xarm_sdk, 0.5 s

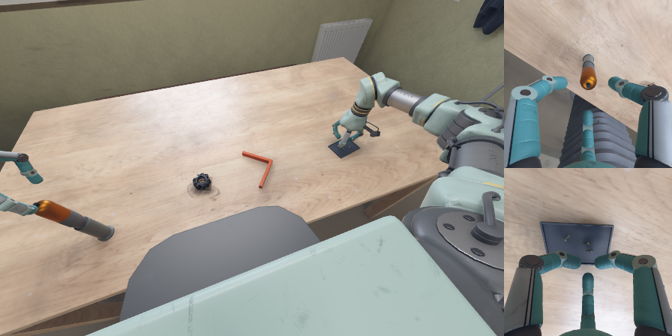R 466 -556 798, 0 1 -100, 29 96 1, 23, tips 0 -20 132, 17 10 132, -17 10 132. L 394 366 1024, 0 1 -100, 93 -36 0, 70, tips 0 43 145, 37 -22 145, -37 -22 145. Base. Camera 93 -24 1350, 54 -19 -82, -33 -94 0
right.set_servo_cartesian([466.4, -556.3, 797.5, 179.6, 0.0, 162.9])
right.set_gripper_position(137)
right.move_thumb(0.0, -19.9, 132.2)
right.move_index(16.7, 9.6, 131.9)
right.move_middle(-16.6, 9.6, 132.0)
left.set_servo_cartesian([394.5, 366.1, 1023.6, 180.0, -0.6, 68.7])
left.set_gripper_position(416)
left.move_thumb(0.0, 42.6, 145.5)
left.move_index(37.3, -21.6, 145.3)
left.move_middle(-36.7, -21.5, 145.2)
base.move(0.0, 0.0, 0.0)

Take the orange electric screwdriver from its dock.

right.set_servo_cartesian([466.3, -556.3, 797.7, 179.5, 0.0, 162.9])
right.set_gripper_position(139)
right.move_thumb(0.0, -20.0, 132.3)
right.move_index(17.0, 9.7, 132.1)
right.move_middle(-16.9, 9.7, 132.2)
left.set_servo_cartesian([394.4, 365.9, 1023.8, 180.0, -0.8, 68.7])
left.set_gripper_position(767)
left.move_thumb(0.0, 76.6, 147.6)
left.move_index(66.4, -38.0, 147.4)
left.move_middle(-67.0, -38.9, 147.4)
base.move(0.0, 0.1, 0.0)
